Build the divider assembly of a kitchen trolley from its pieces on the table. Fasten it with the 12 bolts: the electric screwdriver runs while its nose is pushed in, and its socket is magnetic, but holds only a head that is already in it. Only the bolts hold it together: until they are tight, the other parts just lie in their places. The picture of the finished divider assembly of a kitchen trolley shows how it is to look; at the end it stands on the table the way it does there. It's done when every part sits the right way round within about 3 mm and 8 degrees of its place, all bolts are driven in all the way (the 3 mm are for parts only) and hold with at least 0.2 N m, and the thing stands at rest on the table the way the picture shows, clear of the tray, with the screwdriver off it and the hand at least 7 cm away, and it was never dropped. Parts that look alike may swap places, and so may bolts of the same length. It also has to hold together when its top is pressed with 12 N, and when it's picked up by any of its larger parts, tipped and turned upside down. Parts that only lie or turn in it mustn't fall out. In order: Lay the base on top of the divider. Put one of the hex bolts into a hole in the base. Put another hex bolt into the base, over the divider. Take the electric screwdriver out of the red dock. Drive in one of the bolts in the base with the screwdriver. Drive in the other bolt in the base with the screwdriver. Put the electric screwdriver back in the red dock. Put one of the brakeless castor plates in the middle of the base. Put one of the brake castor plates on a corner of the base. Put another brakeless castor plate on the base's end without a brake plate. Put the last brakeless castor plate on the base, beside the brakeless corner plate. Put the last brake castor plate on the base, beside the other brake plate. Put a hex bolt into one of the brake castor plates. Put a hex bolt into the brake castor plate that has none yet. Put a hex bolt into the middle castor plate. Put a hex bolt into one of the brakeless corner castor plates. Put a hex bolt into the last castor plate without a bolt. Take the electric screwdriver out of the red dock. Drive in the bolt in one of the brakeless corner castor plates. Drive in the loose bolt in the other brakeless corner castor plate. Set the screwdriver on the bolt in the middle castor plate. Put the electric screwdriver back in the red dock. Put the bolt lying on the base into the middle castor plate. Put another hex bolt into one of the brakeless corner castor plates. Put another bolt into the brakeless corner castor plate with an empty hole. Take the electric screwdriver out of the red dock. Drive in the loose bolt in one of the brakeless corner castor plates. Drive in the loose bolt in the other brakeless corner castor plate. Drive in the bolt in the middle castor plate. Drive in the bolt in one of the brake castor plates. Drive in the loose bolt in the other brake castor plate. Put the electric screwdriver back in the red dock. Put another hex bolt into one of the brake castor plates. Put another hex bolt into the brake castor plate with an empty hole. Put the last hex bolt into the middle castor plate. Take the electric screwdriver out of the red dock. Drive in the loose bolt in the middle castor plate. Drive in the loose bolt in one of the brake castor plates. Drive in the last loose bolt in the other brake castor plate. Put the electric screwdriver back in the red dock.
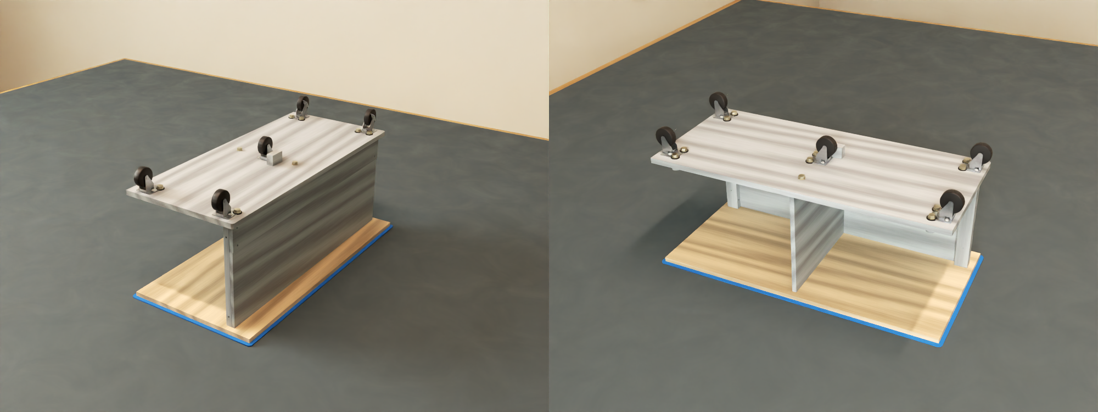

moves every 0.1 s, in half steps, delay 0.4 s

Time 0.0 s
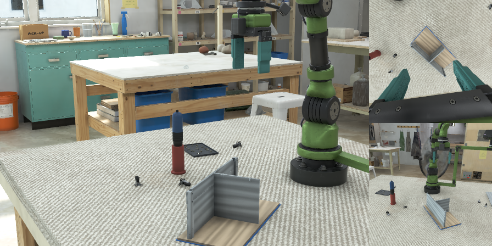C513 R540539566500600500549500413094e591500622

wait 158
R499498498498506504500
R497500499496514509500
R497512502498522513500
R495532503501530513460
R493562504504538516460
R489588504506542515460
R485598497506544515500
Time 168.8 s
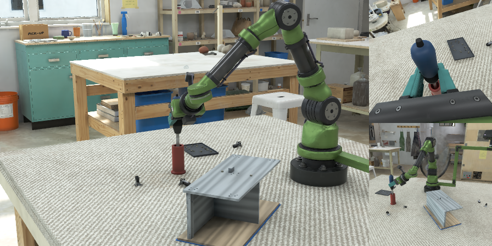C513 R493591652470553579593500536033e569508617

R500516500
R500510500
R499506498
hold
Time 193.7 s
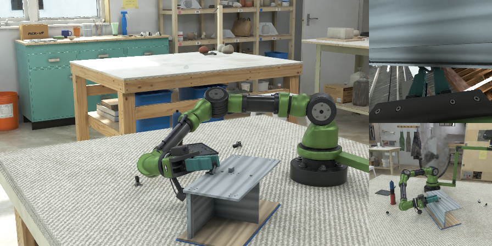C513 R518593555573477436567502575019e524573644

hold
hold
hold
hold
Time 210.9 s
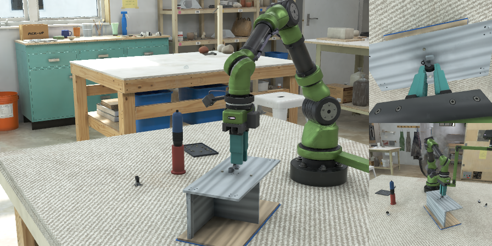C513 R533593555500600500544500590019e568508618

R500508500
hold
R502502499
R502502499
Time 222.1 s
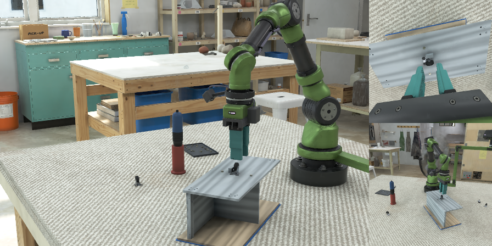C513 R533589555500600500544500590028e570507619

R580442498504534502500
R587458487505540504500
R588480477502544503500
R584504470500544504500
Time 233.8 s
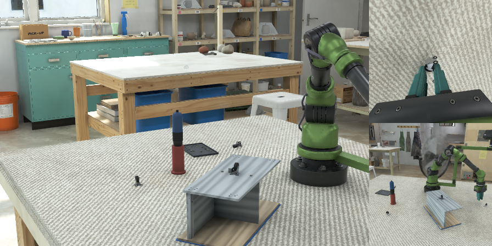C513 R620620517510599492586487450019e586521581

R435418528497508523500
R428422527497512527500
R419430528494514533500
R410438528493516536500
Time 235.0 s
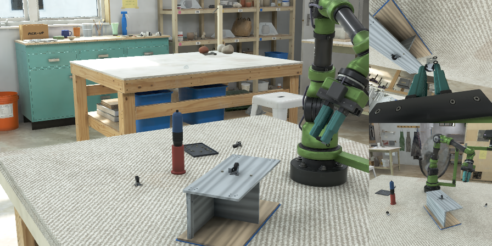C513 R572572535445582484563528428019e597501618

R436514493465518555500
R446544490463516551500
R457568490463510544500
R470580492467504535500e478566397
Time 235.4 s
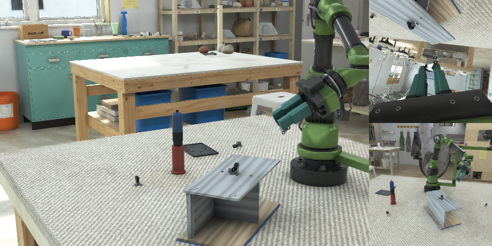C513 R550563537412547489531536412019e596502613

R482578492473500525500
R488570495479500516500
R492558498486500512500
R495544499491500508500
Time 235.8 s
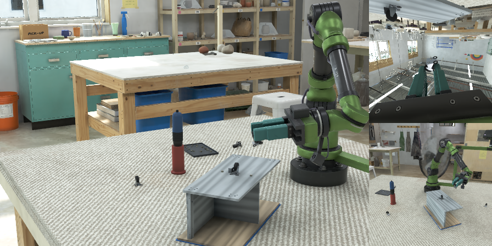C513 R537571536401507493508518402019e591511593

R497532499495500503500
R499520498
R501512497
R500510500
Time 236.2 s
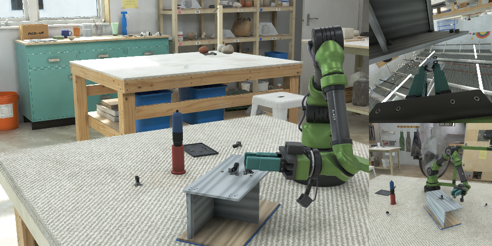C513 R534587535401491494506502400019e589525577

hold
R500504500
R500502500500500500514
R500502500498500501509
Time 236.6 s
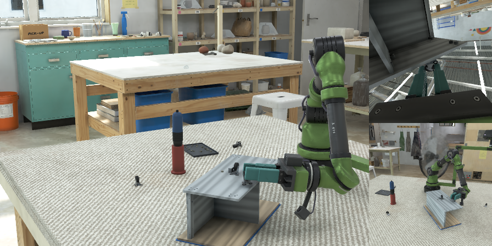C513 R534592534401489494506500400019e589529573

hold
R500500500
hold
hold
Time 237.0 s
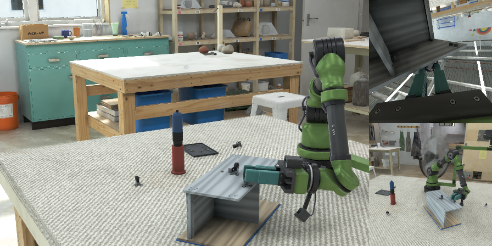C513 R534593534401489494506500400019e589530573

hold
hold
hold
hold
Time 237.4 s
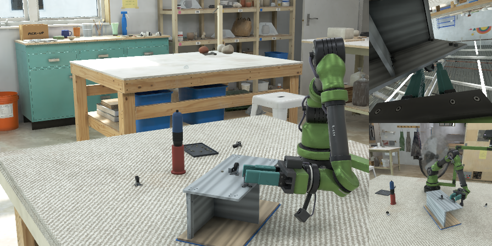C513 R534593534401489494506499400028e589530572

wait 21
R500496500
R500492500
R501486502
R501480502
R501470502507498496500
R502460503513498490500
R505446513520500479500
R507434521529500470500
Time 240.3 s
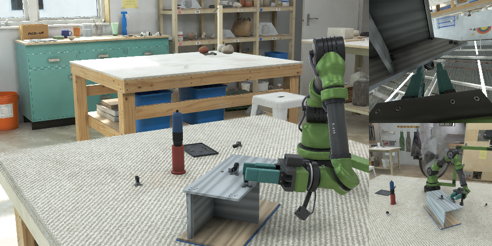C513 R534591535401489494506499400028e589528573

R516436528531502462500
R523448533531502453500
R527470531527502446500
R528488528519506445500
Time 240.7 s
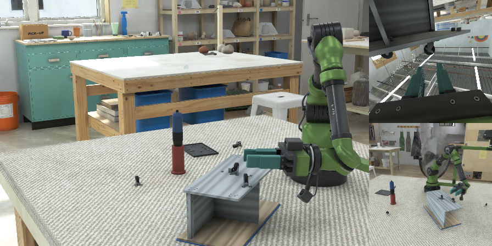C513 R535582536400498493507508401028e589519583

R521500520511508443500
R511504512505508440500
R498506501498508439500
R487504489492510438500
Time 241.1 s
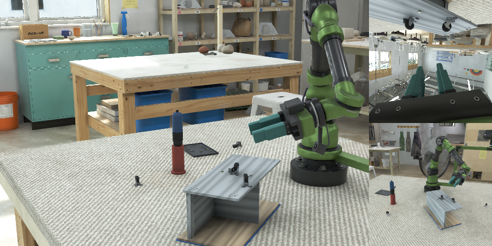C513 R539571543406534496513527405028e591504606

R477510481488512435500
R473522474487514434500
R473540469490516439500
R474556471493516447500
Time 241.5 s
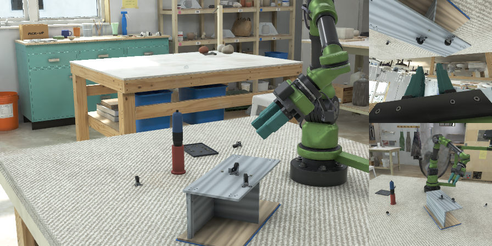C513 R542572545430571503520523405028e592502615

R480558477496516456500e426538467
R487552482498512469500
R493542488500508479500
R498532492500506488500
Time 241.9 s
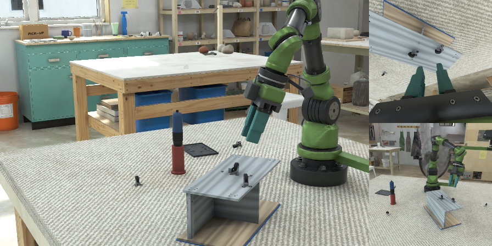C513 R536576539472596500516505401028e581505610

R497518495500502493500
hold
R500502500500500500500
hold
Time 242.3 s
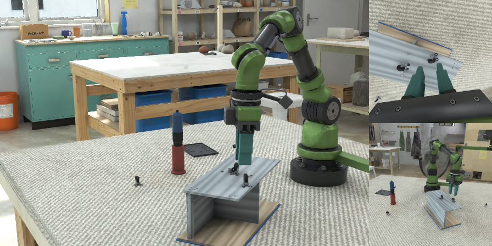C513 R533587535497600500507500400028e568513604

hold
hold
hold
hold
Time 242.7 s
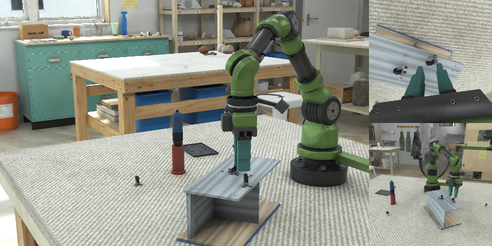C513 R533590534501600500506500400028e566515602

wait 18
R502508499500498500500
R502518499500494500500
R502522499500494500500
R500520500
R500516500
R500512500
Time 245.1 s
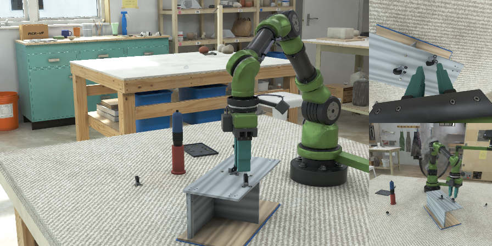C513 R533591534500600500507500400028e566515602

R500508500
R500506500
hold
hold
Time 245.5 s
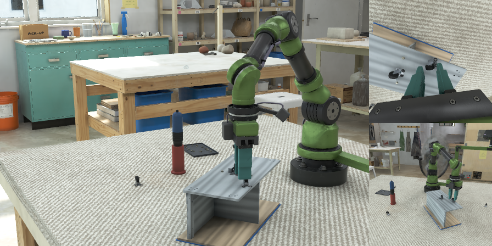C513 R533595534500600500510500400028e565515602

R500500500500500500486
hold
hold
hold
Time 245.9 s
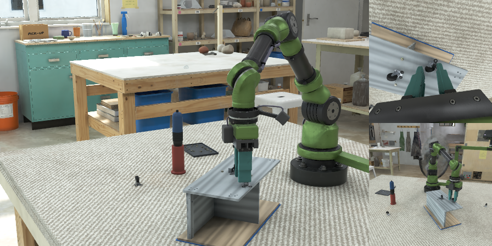C513 R533596534500600500509500400028e565516601

hold
hold
hold
R500500500500500500494
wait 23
R500496500
R500492500
R500486500
R498480501
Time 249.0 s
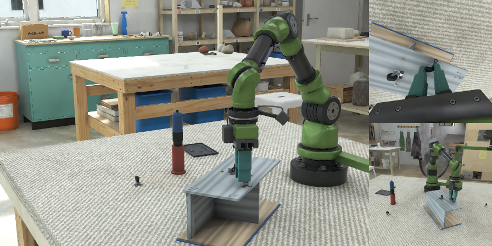C513 R533596534500600500509500400019e565516601

R497474502502490508500
R497472502504478519500
R496464505507464528500
R493456508511452531500
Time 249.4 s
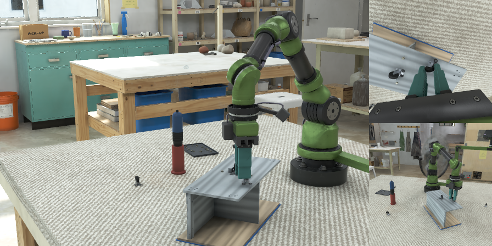C513 R533594534500600500509500400019e565515602

R493454511514442529500
R495460512517436525500
R495468512519434517500
R497474511521434509500
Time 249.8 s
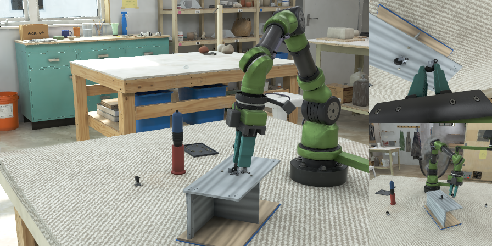C513 R532587535484599502530507405019e570512603

R498480508522434501500
R498486501522434499500
R497488490520432495500
R495492482519432494500
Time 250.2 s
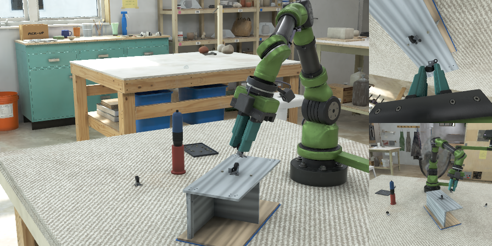C513 R531578538467594502568525432019e576508607

R494496473516430491500
R494498465511430491500e466518489
R494504457510430490500
R493510451510430490500
